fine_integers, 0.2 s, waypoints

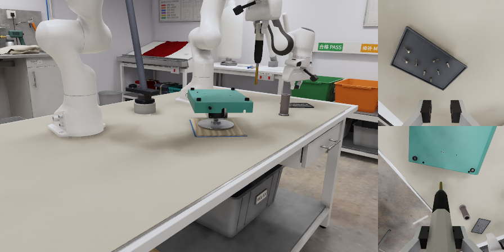R 500 120 368, 0 0 -100, -83 56 0, 28. L 464 610 103, -11 3 -99, -24 -97 0, 24. Camera 1067 -963 345, -61 74 -28, 77 64 2
49950,11970,36810,14778,-27685,4,2792,46400,61037,10342,-31001,3763,1812,2390

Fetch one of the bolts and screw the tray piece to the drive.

49953,11952,36905,14771,-27682,10,13,46070,62987,9689,-31084,4576,647,2390
